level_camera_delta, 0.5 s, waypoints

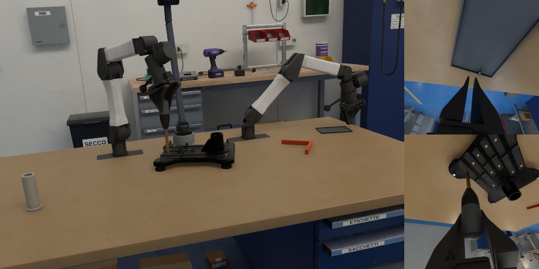R -160 263 1389, 32 91 -26, 63 0 78, 37. L 674 454 1759, 31 95 3, -14 1 99, 11. Camera 1251, -2 26 97, 100 6 0

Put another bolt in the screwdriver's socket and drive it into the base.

R500500500500500500490 L499507516502498500500
